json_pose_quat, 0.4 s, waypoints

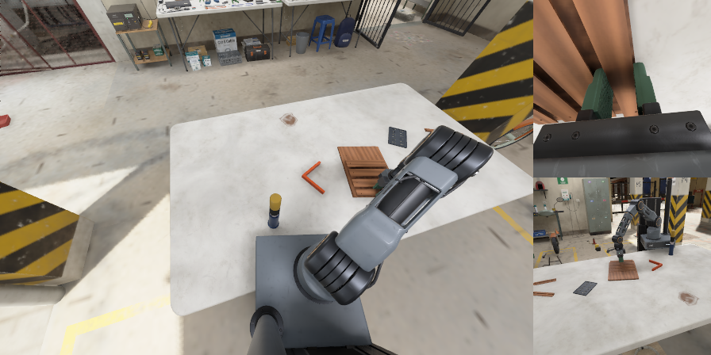R 386 -357 31, 0 13 -99, -100 2 1, 27. Base. Camera 10 164 733, 55 -2 -83, -3 -100 0
{"arm": {"position": [0.386, -0.357, 0.031], "rotation": [0.043, -0.699, 0.712, 0.046], "gripper": 0.027}, "base": [0.000, 0.000, 0.000]}

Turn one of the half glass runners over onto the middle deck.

{"arm": {"position": [0.386, -0.357, 0.029], "gripper": 0.019}}
